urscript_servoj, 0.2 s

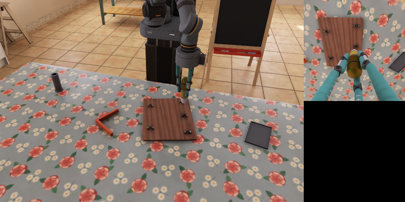R joints -8 -29 40 99 -12 47 -36, 529 257 169, 1 0 -100, -87 49 -1, 36. Torso joints 802. Base. Camera 1400 379 766, -76 -24 -60, -30 95 -1
servoj([-0.1329, -0.5115, 0.7009, 1.7245, -0.2146, 0.8270, -0.6225])
rq_move(183)
set_torso([0.802])
set_base([0.000, 0.000, 0.0000])

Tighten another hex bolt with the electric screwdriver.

servoj([-0.1098, -0.5155, 0.7000, 1.7364, -0.1738, 0.8031, -0.6606])
rq_move(255)
